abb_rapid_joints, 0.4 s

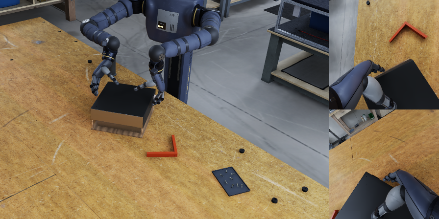R joints 73 25 -72 86 42 -73 143, 698 -50 150, 46 65 -60, 48 -75 -45, 95, tips 15 -12 123, 21 93 127, 4 103 126, -13 107 122, -28 104 102. L joints 98 21 -103 52 105 -88 139, 679 152 155, 17 -59 -79, 29 -73 61, 96, tips 15 12 123, 19 -94 127, 4 -106 126, -13 -107 122, -28 -104 102. Torso joints 603. Base. Camera 2146 829 1152, -78 -31 -55, -41 91 6
T_ROB_R: MoveAbsJ [73.4,25.4,-72.5,86.4,41.9,-72.9,143.4], vmax, fine, tool0;
T_ROB_R: g_MoveTo 95.3;
T_ROB_R: Set_thumb [15.1,-12.4,122.9];
T_ROB_R: Set_index [20.7,92.5,127.3];
T_ROB_R: Set_middle [3.9,103.2,126.0];
T_ROB_R: Set_ring [-12.6,106.7,121.9];
T_ROB_R: Set_little [-27.7,104.4,101.6];
T_ROB_L: MoveAbsJ [98.2,20.6,-102.6,51.6,104.8,-88.2,139.0], vmax, fine, tool0;
T_ROB_L: g_MoveTo 96.0;
T_ROB_L: Set_thumb [14.8,11.7,122.9];
T_ROB_L: Set_index [19.3,-93.9,127.5];
T_ROB_L: Set_middle [4.0,-105.9,125.5];
T_ROB_L: Set_ring [-12.7,-106.9,121.5];
T_ROB_L: Set_little [-27.9,-104.2,102.3];
Set_torso [603.4];
Set_base [0.0,0.0,0.0];

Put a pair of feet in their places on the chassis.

T_ROB_R: MoveAbsJ [75.8,25.6,-70.4,86.8,44.3,-75.8,141.6], vmax, fine, tool0;
T_ROB_R: g_MoveTo 96.0;
T_ROB_R: Set_thumb [15.1,-12.5,123.0];
T_ROB_R: Set_index [20.7,105.2,124.0];
T_ROB_R: Set_middle [4.0,105.5,125.4];
T_ROB_R: Set_ring [-12.6,106.2,121.6];
T_ROB_L: MoveAbsJ [100.5,20.5,-101.3,50.6,105.1,-91.6,138.5], vmax, fine, tool0;
T_ROB_L: Set_thumb [14.8,11.3,123.7];
T_ROB_L: Set_index [20.7,-106.1,124.0];
T_ROB_L: Set_middle [4.0,-106.1,125.5];
T_ROB_L: Set_ring [-12.6,-106.6,121.2];
T_ROB_L: Set_little [-28.0,-104.2,102.6];
